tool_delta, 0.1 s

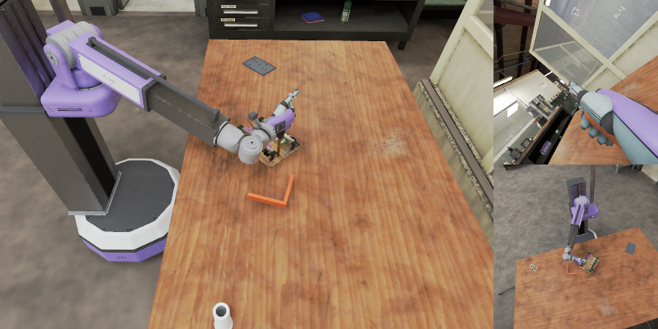R 108 655 863, -5 -4 100, 100 -7 5, 0, tips 66 94 80, 21 35 73, 5 33 72, -11 32 72, -28 38 74. Base. Camera 1655, 0 75 66, 100 0 0

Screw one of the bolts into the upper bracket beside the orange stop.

R498500500500502500500t498502501i500500494m500500493r500501496l500500498 B500500500
